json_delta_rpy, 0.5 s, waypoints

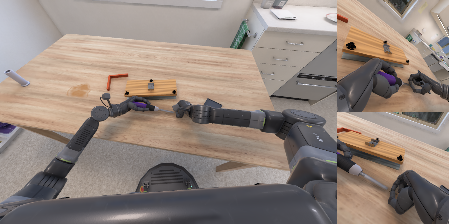R 446 -74 0, 5 37 -93, 100 -9 2, 0, tips 18 38 106, 19 51 108, 7 44 67, -10 41 59, -21 41 54. L 460 84 60, -15 -94 -30, -98 10 19, 22, tips 15 -27 124, 23 -62 125, 6 -65 125, -11 -43 56, -22 -41 51. Base. Head -3 53. Camera 107 -4 558, 53 -4 -85, -6 -100 1

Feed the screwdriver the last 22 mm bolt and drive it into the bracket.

{"right": {"position": {"x": -0.1, "y": 0.1, "z": 0.0}, "thumb": {"thumb_x": 0.7, "thumb_y": 3.1, "thumb_z": -0.8}, "index": {"index_x": 1.0, "index_y": -3.1, "index_z": -2.0}, "middle": {"middle_x": 0.0, "middle_y": 0.1, "middle_z": 0.0}, "ring": {"ring_x": -0.2, "ring_y": 0.0, "ring_z": 0.1}, "little": {"little_x": 0.7, "little_y": -0.9, "little_z": 0.6}}, "left": {"position": {"x": 0.0, "y": 0.2, "z": 0.6}, "grip": 0.07, "thumb": {"thumb_x": 2.4, "thumb_y": -23.9, "thumb_z": -8.0}, "index": {"index_x": -2.0, "index_y": 10.5, "index_z": -4.0}, "middle": {"middle_x": -0.4, "middle_y": 11.2, "middle_z": -5.0}, "ring": {"ring_x": 0.3, "ring_y": 0.2, "ring_z": -0.6}, "little": {"little_x": 0.7, "little_y": 0.8, "little_z": 0.6}}}
